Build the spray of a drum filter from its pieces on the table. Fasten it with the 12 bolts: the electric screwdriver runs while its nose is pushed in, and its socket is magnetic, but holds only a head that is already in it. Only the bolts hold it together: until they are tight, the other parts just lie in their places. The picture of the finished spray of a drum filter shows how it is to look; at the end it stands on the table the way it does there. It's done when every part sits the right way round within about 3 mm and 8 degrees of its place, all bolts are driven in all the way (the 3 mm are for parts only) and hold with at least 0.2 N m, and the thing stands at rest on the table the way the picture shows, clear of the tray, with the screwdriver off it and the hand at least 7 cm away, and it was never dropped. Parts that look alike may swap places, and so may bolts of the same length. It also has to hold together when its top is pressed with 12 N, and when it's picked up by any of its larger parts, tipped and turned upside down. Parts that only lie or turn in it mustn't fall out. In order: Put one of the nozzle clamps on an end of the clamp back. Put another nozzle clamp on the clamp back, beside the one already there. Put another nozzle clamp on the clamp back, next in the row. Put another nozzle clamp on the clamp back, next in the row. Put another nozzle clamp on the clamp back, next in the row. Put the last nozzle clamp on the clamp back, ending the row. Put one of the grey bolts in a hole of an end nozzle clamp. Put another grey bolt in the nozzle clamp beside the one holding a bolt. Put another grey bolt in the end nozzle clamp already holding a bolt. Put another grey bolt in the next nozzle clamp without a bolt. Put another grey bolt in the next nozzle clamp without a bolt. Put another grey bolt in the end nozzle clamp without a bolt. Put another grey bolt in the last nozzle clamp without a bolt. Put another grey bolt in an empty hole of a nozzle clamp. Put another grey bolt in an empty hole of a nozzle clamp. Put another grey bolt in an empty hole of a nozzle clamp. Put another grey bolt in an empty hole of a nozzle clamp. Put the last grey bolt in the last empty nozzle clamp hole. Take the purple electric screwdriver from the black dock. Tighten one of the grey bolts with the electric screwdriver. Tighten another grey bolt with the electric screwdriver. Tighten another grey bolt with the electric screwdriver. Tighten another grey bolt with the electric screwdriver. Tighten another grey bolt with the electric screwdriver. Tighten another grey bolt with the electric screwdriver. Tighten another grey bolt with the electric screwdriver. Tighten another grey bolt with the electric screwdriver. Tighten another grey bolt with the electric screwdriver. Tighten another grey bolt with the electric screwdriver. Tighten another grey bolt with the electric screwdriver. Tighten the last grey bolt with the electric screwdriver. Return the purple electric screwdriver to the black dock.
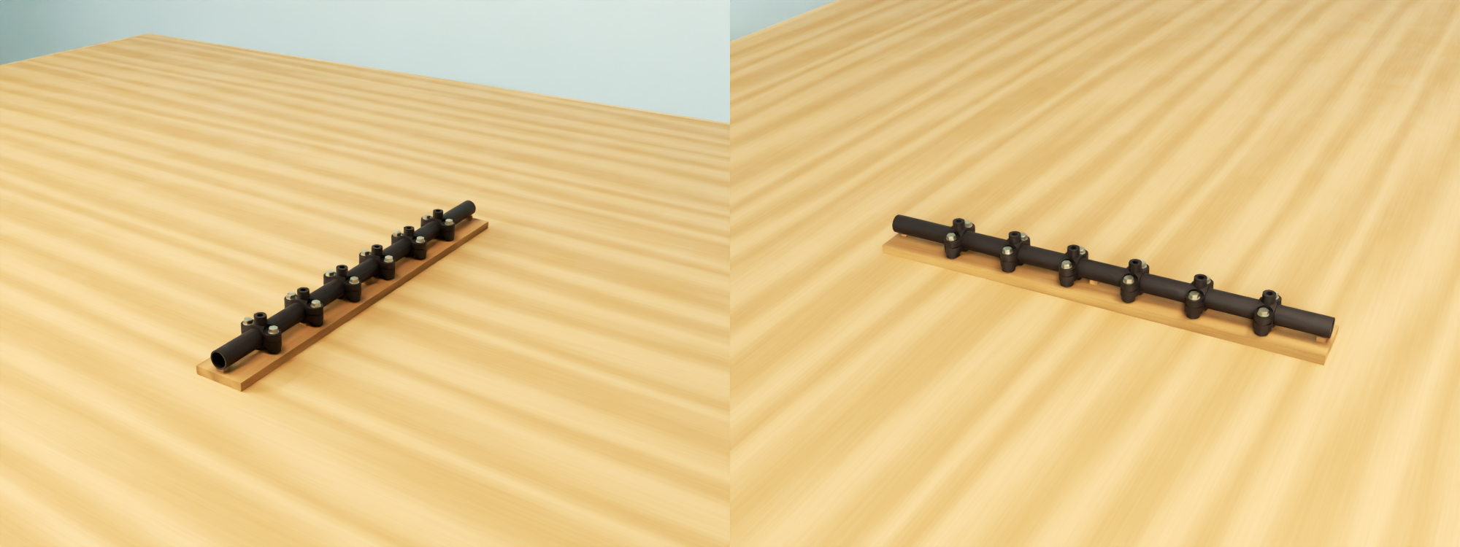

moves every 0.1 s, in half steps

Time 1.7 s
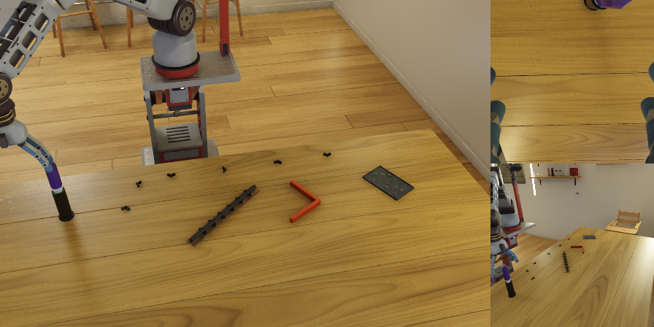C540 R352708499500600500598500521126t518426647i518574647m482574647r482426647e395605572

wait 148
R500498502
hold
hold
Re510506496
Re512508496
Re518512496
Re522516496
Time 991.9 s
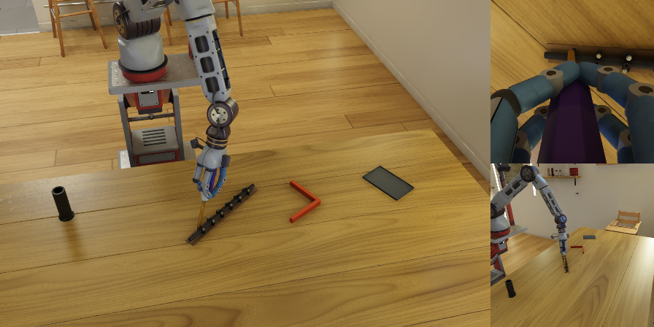C540 R473743514480594474559533574000t521499643i518510646m482507644r482493645e459603571

R488478488512500490500
R490482486518500488500
R494488490520500486500
R496492492522500484500
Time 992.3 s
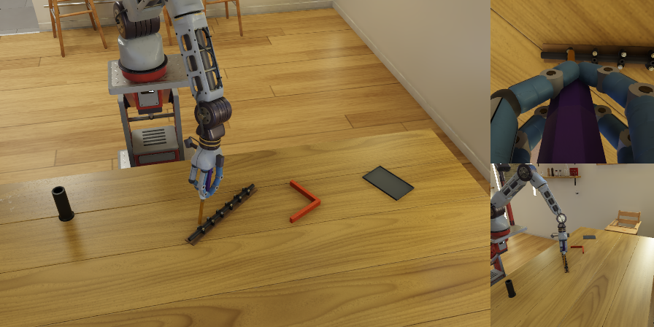C540 R472740512488598485561519577000t521499643i518510646m482507644r482493645e454601569

R496492494522500482500
R494494494522500482500
R496496494522500482500
R496498496516500486500
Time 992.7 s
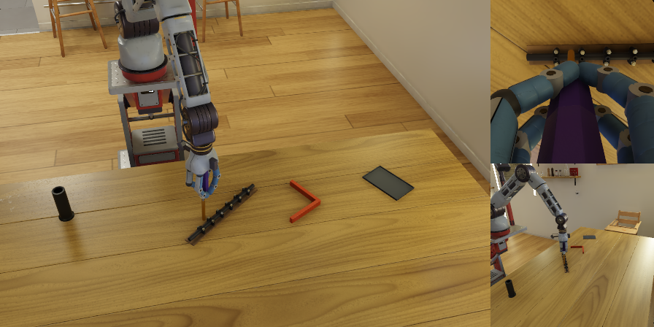C540 R472740511500600501562500578000t521499643i518510646m482507644r482493645e448602565

hold
R500496500502500498500
hold
hold
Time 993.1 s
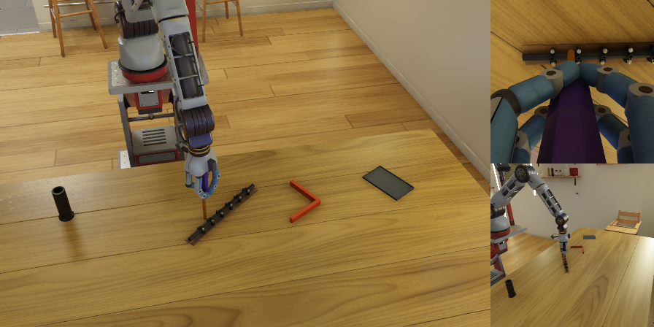C540 R472739511502600502562497578000t521499643i518510646m482507644r482493645e446603563

hold
hold
hold
hold
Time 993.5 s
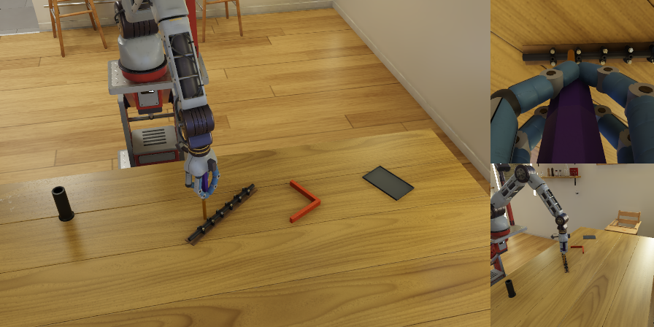C540 R472739511501600502562497578000t521499643i518510646m482507644r482493645e446603563

hold
hold
hold
hold
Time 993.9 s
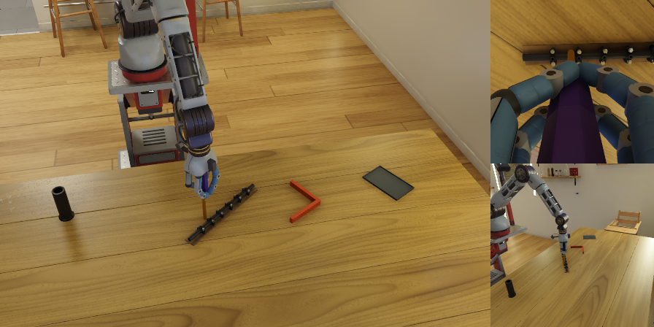C540 R472739511501600502562497578000t521499643i518510646m482507644r482493645e446603563

hold
hold
hold
hold
